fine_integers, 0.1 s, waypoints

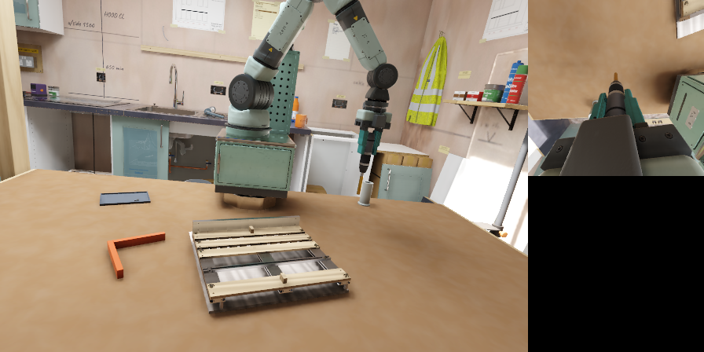R 125 350 1008, 0 0 -100, 12 -99 0, 31. Camera 1062 -43 1160, -96 8 -27, 5 99 11
12490,35019,100764,-31309,-1915,11,3085

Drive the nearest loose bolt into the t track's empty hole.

18706,30395,100229,-31359,-1938,-19,24
